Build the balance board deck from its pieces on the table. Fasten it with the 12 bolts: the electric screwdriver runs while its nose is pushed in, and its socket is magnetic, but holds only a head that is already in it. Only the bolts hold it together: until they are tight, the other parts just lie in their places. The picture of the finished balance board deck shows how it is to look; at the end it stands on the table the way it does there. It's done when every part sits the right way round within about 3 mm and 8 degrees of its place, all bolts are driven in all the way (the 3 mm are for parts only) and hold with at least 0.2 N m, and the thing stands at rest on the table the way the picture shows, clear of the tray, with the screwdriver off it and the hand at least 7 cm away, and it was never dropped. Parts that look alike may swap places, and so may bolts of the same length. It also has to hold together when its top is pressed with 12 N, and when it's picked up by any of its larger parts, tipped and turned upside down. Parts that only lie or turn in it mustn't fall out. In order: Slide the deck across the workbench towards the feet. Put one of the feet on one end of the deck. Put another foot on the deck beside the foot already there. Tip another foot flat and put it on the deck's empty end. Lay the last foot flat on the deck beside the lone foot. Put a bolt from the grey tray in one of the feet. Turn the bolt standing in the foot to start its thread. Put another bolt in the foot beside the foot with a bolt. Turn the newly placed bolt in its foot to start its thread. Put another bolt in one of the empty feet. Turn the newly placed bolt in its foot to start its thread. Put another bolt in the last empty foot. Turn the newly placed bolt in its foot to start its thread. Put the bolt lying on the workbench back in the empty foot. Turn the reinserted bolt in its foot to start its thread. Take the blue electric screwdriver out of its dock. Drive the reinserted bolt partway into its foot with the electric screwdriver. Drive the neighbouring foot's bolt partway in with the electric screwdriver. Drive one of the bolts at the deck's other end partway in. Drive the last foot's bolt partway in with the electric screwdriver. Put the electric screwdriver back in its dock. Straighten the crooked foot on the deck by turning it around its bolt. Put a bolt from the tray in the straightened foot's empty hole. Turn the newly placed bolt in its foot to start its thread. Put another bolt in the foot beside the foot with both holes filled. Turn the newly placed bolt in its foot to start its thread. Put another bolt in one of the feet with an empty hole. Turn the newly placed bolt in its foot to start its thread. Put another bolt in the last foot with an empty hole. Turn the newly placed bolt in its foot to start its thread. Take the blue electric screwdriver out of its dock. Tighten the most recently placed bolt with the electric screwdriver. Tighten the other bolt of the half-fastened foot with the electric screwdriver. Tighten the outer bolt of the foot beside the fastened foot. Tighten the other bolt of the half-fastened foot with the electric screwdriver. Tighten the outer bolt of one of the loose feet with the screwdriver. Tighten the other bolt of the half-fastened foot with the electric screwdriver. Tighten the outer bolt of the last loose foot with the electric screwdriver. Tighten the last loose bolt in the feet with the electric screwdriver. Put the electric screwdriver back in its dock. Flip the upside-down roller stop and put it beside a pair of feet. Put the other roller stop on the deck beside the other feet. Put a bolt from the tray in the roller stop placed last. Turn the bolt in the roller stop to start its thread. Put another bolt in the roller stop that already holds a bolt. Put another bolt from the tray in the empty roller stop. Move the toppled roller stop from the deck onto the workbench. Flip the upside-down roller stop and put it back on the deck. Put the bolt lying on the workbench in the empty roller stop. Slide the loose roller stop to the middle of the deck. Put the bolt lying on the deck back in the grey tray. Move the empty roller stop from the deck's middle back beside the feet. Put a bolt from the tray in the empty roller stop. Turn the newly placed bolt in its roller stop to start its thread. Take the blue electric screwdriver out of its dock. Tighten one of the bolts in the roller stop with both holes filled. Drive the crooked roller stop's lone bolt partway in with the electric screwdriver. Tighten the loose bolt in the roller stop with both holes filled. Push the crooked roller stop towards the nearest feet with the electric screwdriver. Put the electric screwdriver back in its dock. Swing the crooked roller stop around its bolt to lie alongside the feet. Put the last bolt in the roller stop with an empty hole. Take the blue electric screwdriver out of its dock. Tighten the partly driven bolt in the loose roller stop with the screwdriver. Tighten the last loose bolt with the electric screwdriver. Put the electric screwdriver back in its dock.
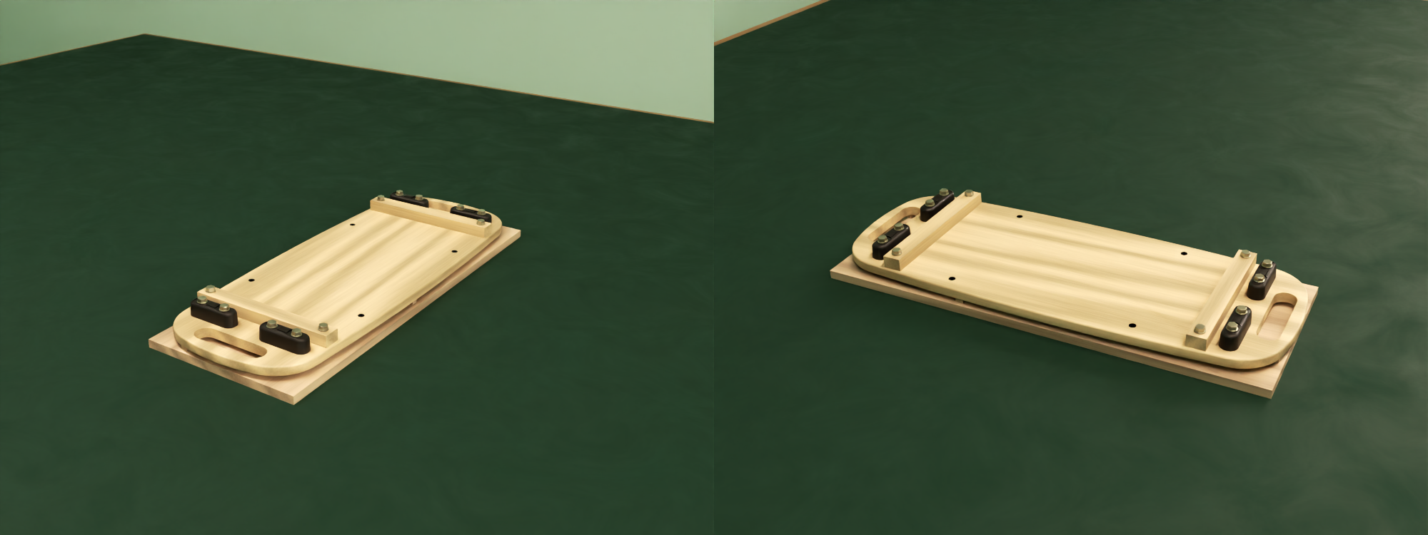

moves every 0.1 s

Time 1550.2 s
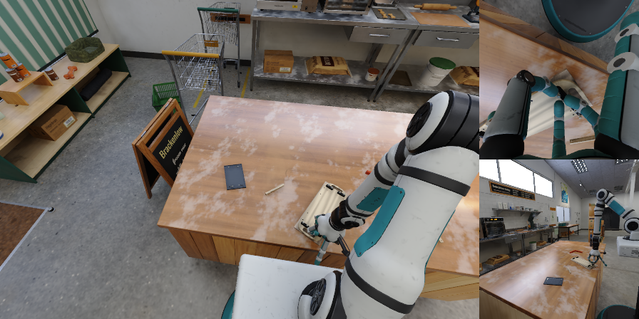C551 R583715325492599507423489562017t500484632i613463629m510513633r490513633l388464630e581552308

hold
hold
hold
Rt500503500m498497500r502497500
Rt500505500m497496500r503496500
Rm497496500r503496500
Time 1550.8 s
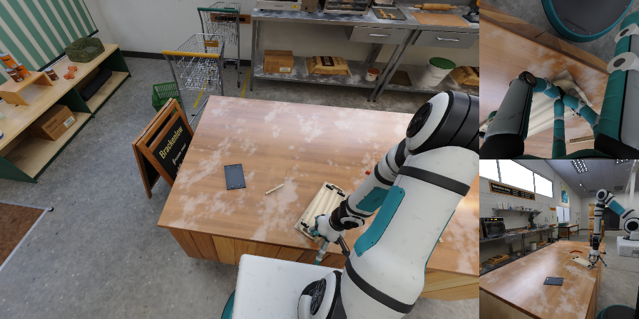C551 R583715325492599508423489562010t500487632i613463629m508511633r492511633l388464630e581552308

Rt500505500m497496499r503495499
Rt500505500m497496499r503495499
Rt500505500m496496499r503496499
Rt500499500m496496500r504496501
R500500499t500501498i499500501m498499498r502499498
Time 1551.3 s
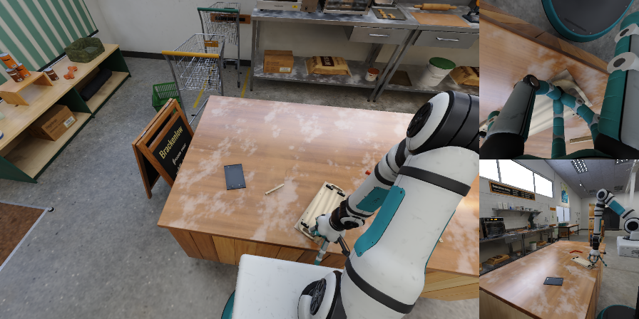C551 R583715325492599508423489562002t500490633i613463629m506507634r494506634l388464630e581552308

Ri498501502l503501503
Rt500502499i497501503l505501504
Rm499500499r501501500l505501504
Ri498501502m500499499l504501503
Rl502501502
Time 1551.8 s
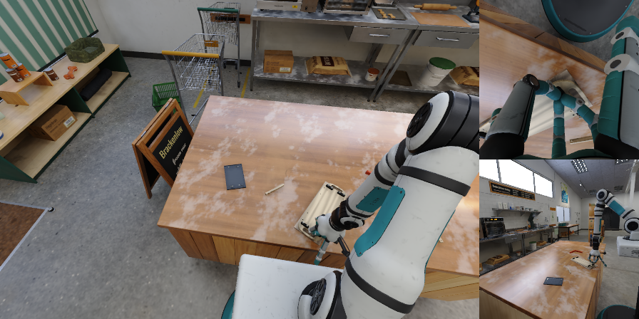C551 R583716325492599508423489562002t500491632i610464632m506508633r495507632l393465634e581552308

Ri499500501r499500500
Ri499500501m499498498
Rm499499499r500500499l501500501
R500500500499512501500
R501500500497532502500r501500500
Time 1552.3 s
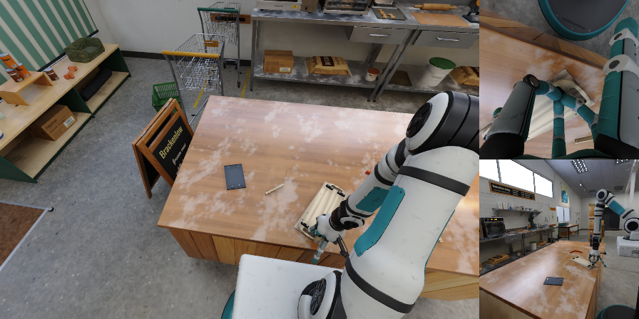C551 R583716325492599508427489567002t500492632i609464633m506508632r495507632l394465635e581552308

R501500500496546503500l499500499
R501500499496552503500
R500500499496554504500
R500500499496554504500l501500500
R500499499496553504500
